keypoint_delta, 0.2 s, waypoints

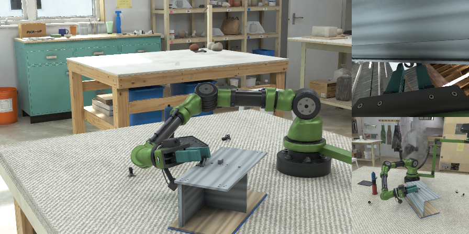R 57 388 1227, 73 -23 -65, 67 2 74, 28. Camera 540, 0 23 97, 100 2 0

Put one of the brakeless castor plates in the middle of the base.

R500489500
